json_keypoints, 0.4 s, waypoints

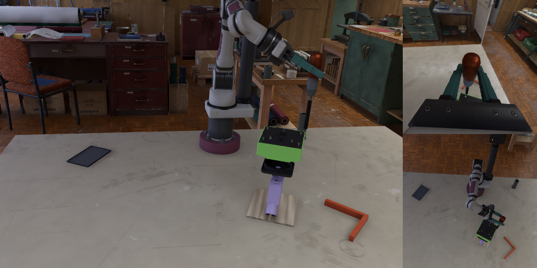R 459 161 434, 21 85 -48, 97 -24 1, 34. Camera 1390 -289 674, -91 14 -40, 14 99 3
{"arm": {"points": [433.2, 58.6, 490.7, 432.4, 167.5, 433.4, 485.2, 154.6, 433.9]}}

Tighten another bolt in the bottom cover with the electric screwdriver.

{"arm": {"points": [431.7, 55.8, 488.3, 447.5, 160.7, 431.3, 467.2, 155.9, 431.5]}}
